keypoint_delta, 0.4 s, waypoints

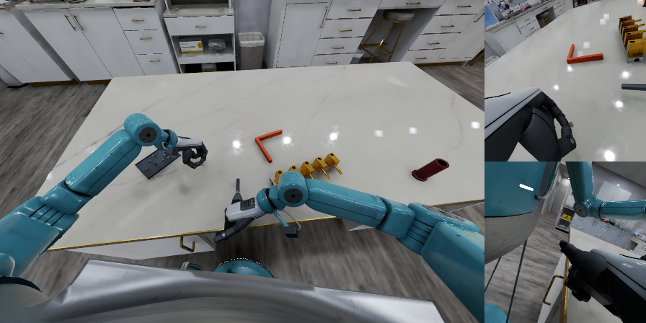R -24 508 99, -21 92 -34, -98 -19 11, 0, tips 66 95 79, 21 37 75, 4 36 73. L -151 487 321, 18 93 -31, -50 -18 -85, 0, tips 18 -41 106, 19 -54 108, 7 -45 63. Base. Camera 532, 0 82 57, 100 0 0

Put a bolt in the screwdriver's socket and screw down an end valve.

R500499500500500500500500500t498501500i501502491m501502491 L563512504481496486494494475t501488493i503513490m500500501 B500500500
